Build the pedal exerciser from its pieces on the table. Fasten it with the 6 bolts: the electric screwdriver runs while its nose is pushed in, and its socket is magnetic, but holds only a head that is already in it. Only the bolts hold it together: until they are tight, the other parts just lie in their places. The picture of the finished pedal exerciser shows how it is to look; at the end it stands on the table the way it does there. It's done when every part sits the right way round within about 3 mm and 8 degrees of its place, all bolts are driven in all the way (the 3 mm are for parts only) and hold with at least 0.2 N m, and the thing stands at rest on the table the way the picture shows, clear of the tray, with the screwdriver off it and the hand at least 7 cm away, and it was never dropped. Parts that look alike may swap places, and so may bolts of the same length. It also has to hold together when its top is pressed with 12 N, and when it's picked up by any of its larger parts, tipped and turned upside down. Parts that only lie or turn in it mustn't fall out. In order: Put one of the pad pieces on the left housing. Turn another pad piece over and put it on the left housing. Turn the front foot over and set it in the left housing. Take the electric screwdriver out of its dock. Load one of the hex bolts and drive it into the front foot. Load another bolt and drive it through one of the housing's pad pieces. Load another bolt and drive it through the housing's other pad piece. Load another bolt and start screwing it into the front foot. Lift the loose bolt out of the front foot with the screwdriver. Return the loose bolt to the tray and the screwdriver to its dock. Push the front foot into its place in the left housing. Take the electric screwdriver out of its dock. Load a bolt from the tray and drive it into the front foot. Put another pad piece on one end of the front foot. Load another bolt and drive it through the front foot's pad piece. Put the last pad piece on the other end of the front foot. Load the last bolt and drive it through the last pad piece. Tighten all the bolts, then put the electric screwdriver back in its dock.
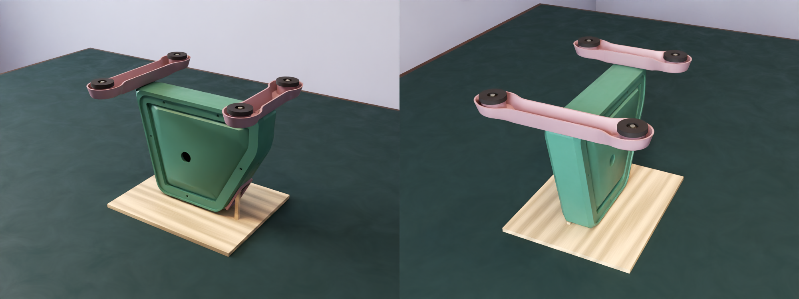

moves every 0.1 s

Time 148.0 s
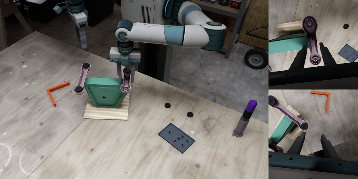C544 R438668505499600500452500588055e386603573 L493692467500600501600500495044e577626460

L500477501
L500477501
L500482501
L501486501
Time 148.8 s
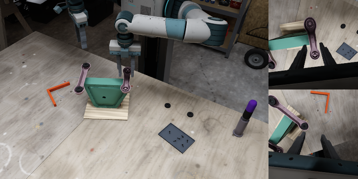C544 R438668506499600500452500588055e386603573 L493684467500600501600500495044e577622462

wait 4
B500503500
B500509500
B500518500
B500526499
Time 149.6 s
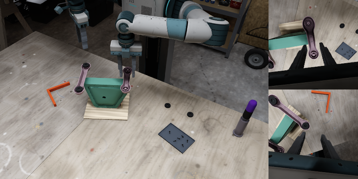C544 R440668504500600500452500588055e389604571 L495684465501600500600499495044e580622460

B500534499
B500540499
B500547500
B500553499
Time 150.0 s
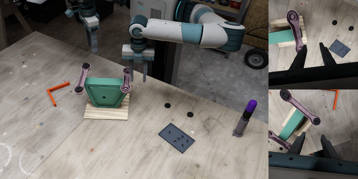C544 R452668497500600500452500588055e402604563 L506684458501600501600499495044e593622451

B501558499
B501563499
B500567499
B500571499
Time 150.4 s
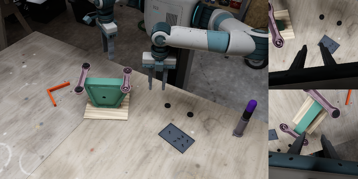C544 R472668485500600500452500588055e424604550 L527684445501600501600499494044e614622438

B500574499
B500576499
B500577499
B501576499
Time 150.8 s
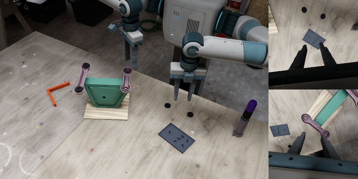C544 R498668469499600500453500588055e450603534 L552684430501600501600500494044e640622422

B501576499
B500574499
B500572499
B500569499
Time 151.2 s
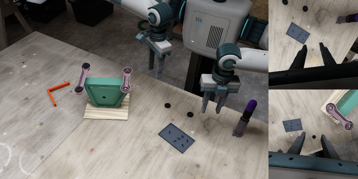C544 R527668451499600500453500588055e475604519 L581684411500600501600500494044e665622405

B501565499
B500560499
B500555499
L498499502499500500500 B500549499
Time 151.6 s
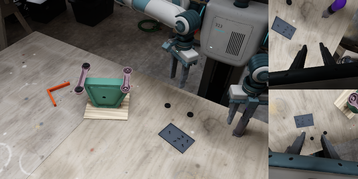C544 R548668437499600500453500588055e496604506 L602684398500600501600500493044e686622392

B501543499
B500535500
B500528500
B500520500
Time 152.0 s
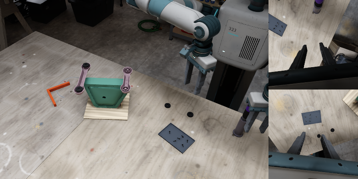C544 R561668429499600500453500588055e509604498 L614684389500600500600500493044e698622383

B500513499
hold
hold
hold
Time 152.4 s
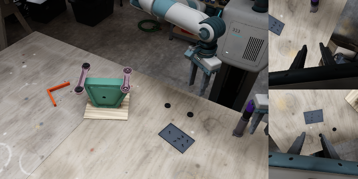C544 R563668428499600500454500589055e512604496 L617684388500600500600500493044e701622382

hold
hold
hold
L501499501
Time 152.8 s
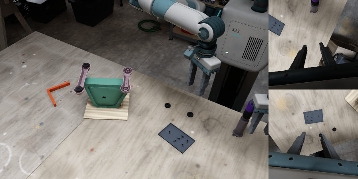C544 R563668428499600500454500589055e512603496 L617684388500600500600500493044e701622382

hold
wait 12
R502499501500500500507 L502499501
R506500501 L505497499
R513501501 L510495497
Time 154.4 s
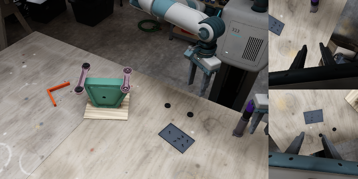C544 R563668428499600500454500589062e512603496 L617684388500600500600500493044e702622382

R523502501 L518491495
R534502500 L527488493
R546503500 L536483489
R555504500500499500500e527492473 L543479487
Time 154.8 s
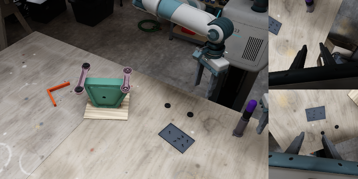C544 R572669428499600500454500589062e516602491 L624681386500600500600500493044e709622383

R560507501 L548476485
R563509501 L550476484e543498511
R565510501 L548476484
R567510502 L544478484
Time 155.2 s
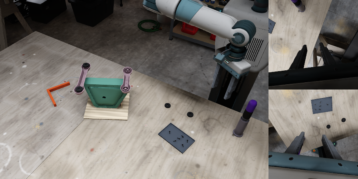C544 R591672428499600500453499588062e527599482 L639674380500600500600500493044e723622386

R567510502499499499500e542494467 L539481486
R564509503 L532484489
R560509503 L524488492
R553510504500499499500 L515492496
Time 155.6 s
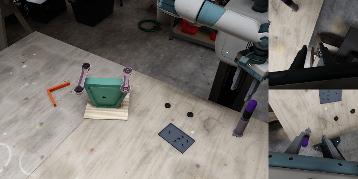C544 R612675428499600500452500588062e540597472 L650668376500600500600500493044e732622389

R544510503 L508495499
R534510502
R523508502
R514506502
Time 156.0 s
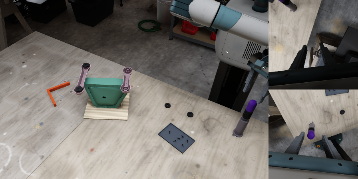C544 R624678428499600500452500588062e549598466 L652668375500600500600500493044e733622389

R506504502
R502502502
hold
hold
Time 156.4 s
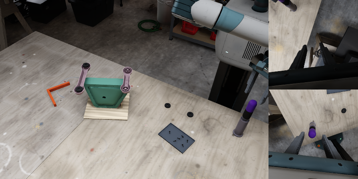C544 R626680429500600500452500588062e550598465 L652667376500600500600500493044e733622389

L500499501
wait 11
R501502502
R502507502
R504517502e505507494
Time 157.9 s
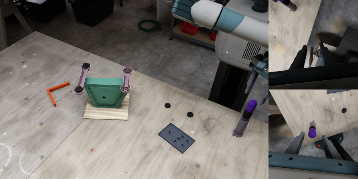C544 R626681429500600500452500588062e550598465 L652668375500600500600500493044e733622389

R505527502
R504538502
R502546503
R501548503
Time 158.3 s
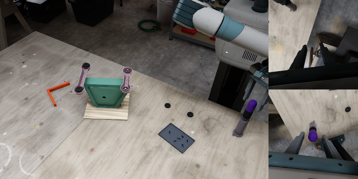C544 R627693429500600500452500588062e552603462 L652668375500600500600500493044e733622389

R500545503
R501538503
R501530502e503515491
R501520501
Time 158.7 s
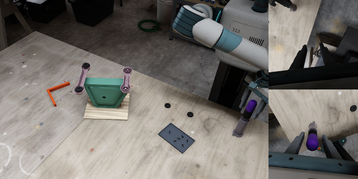C544 R627704429500600500452500587062e552610458 L652668375500600500600500493044e733622389

R501512501
hold
R501502501
hold
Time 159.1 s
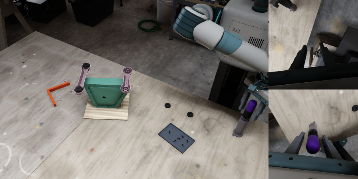C544 R628707429500600500452500587062e553611457 L652668375500600500600500493044e733622389

R500499501500500500460
R500499501500500500460
R500499501500500500460
R499499502500500500490
R499499502500500500490
R499499502500500500490
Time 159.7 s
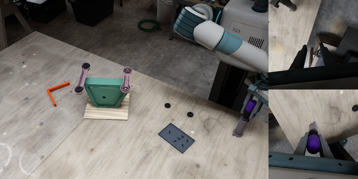C544 R628707429500600500452500587033e553611457 L652668375500600500600500493044e733622389

hold
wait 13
R499496502 L499495502
R499490502e501492499 L499489502e500491500
R499481502e501484499 L499481502e500482500
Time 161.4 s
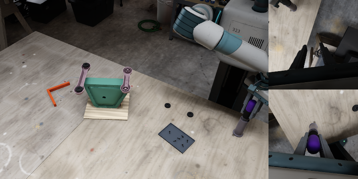C544 R628707429500600500452500587033e553611457 L652667375500600500600500493044e733622389

R500472502e501474499 L500473502e500473500
R501464502e501468499 L500466502e500467499
R501459501e500462499 L500460502e500462499
R500454501e500458499 L500456501e499457499
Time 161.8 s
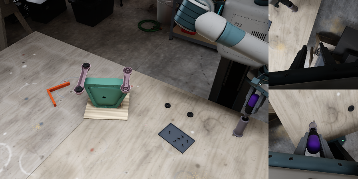C544 R628697429500600500452500587033e553601458 L652657375500600500600500493044e733612390

R499452501e499454498 L500453501e500454498
R499451501e499453497 L500452502e500453497
R500452501e499453495 L499452502e500454496
R500455501e498456493 L500456502e500456494
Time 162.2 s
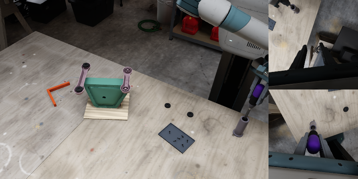C544 R628682429500600500452500587033e554587459 L652643375500600500600500493044e733598391

R500459501e498460491 L500460501e501460493
R500466502e497465490 L500467502e502466492
R500474502e497472489 L500475502e502473491
R499483502e497481489 L500484502e502482491
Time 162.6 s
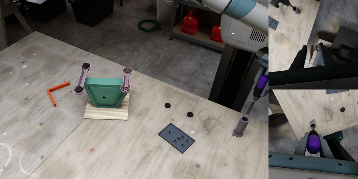C544 R628671429500600500452500587033e554576460 L652632375500600500600500493044e732587391

Re497490489
Le501496493
hold
L499498502
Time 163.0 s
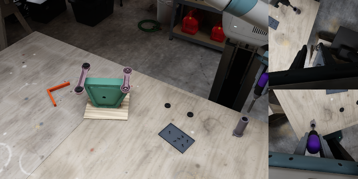C544 R628670429500600500452500587033e553573457 L652630375500600500600500493044e733584389

R500498502
hold
hold
hold
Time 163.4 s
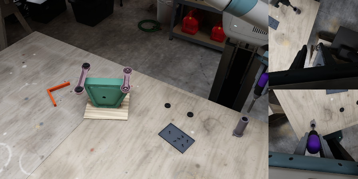C544 R628670429500600500452500587033e553573457 L652630375500600500600500493044e733584389

hold
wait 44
B500497500
B500489500
B500477500
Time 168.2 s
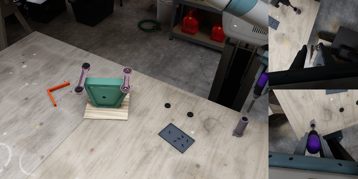C544 R627670429499600500452499587033e552573458 L652630376500600500600500493044e732584390

B499465501
B499454501
B499445501
B499438500
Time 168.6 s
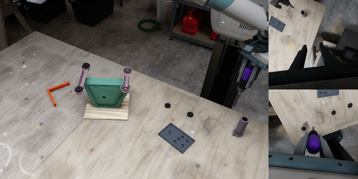C544 R615669438500600500451500587033e537573468 L639630384500600500600500493044e717584400

B499433501
B499431501
B500430501
B499431500
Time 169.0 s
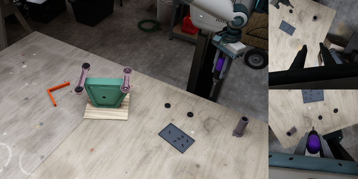C544 R589669454500600500451500587033e514573482 L614630401500600500600500494044e694584415

B499434501
B499439501
B500446501
B499456500
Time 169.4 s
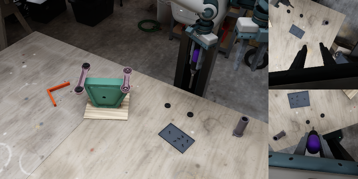C544 R568669468500600500451500587033e493573496 L592630415500600500600500494044e674584429

B499467500
B500478500
hold
L502500500
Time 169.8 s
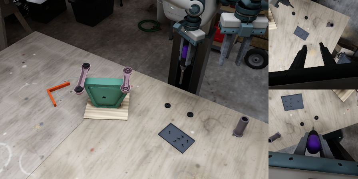C544 R559669474500600500451500587033e485573501 L584630421501600500600499494044e665584435

hold
hold
hold
hold
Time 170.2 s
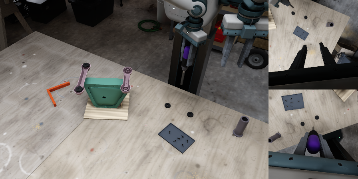C544 R560670473499600500451500587033e485573501 L585630419500600500600500494044e665584434

hold
hold
hold
hold
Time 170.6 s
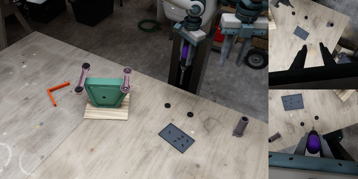C544 R559669473500600500451500587033e485573501 L584630420500600500600500494044e665584434

hold
hold
hold
hold
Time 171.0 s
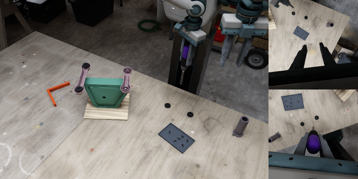C544 R560669473500600500451500587033e485573501 L585630420500600500600500494044e665584434

hold
hold
hold
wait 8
L499500502500500500464
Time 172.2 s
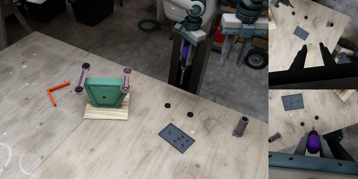C544 R560669473500600500451500587033e485573501 L585630420500600500600500494044e665584434

R498495503 L498504502
R495491504 L495509502499500500500
R490486508 L490519502498500500500
R485481511 L486528502497500500500
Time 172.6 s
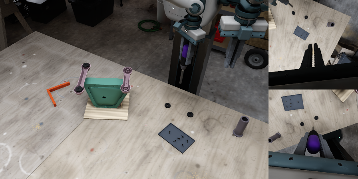C544 R559668474500600500451500587033e484572502 L583633420500600500600500494007e665585434

R480475514 L482541503496500500500
R476470515 L479551503496500500500
R473466516 L476558502495500501500e485520489
R472465516 L474561501495500501500
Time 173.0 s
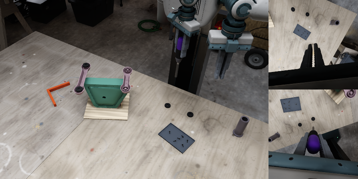C544 R552660478500600500451500587033e476567508 L577647420501600496600499494007e661590431

R472465514 L472561501495500501500
R473467513 L471561502495500501500
R475470511 L470561503495500501500
R478474510 L469562503494500501500e468526489
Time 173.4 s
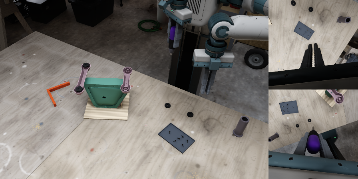C544 R543650482500600500451500587033e468562516 L569667420500600490600499494007e653598427

R484479509e487492517 L469564502494500501500
R489485508 L470564501494500501500
R494490505 L473562501495500501500
L476560501495501501500
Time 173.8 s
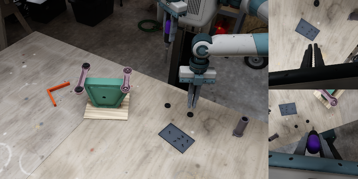C544 R539645483500600500451500587033e465560520 L559687420500599485600499494007e643606424

L479554501495501501500
L482546501
L486534501497500501500
L490523502
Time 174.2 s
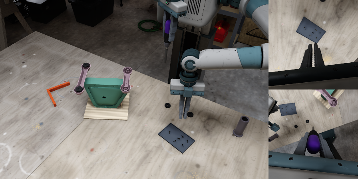C544 R539644483500600500451500587033e465560521 L553703420500598481600499494007e635615422

L494512501
hold
L499501501
hold
